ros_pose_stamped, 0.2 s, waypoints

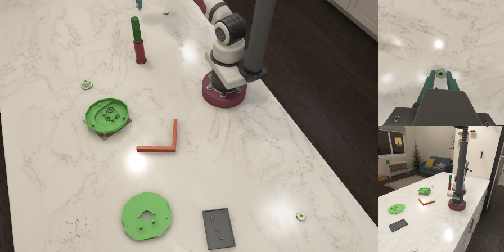R 150 -570 89, 7 -5 -100, -9 -99 5, 28. Camera 464 763 943, -23 -56 -80, -92 39 -1
pose: {position: {x: 0.1497, y: -0.5699, z: 0.0895}, orientation: {x: 0.998, y: -0.046, z: 0.037, w: 0.025}}
gripper: {position: 0.0279}

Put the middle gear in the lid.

pose: {position: {x: 0.1854, y: -0.5503, z: 0.0935}, orientation: {x: 0.999, y: 0.028, z: 0.028, w: 0.027}}
gripper: {position: 0.0000}
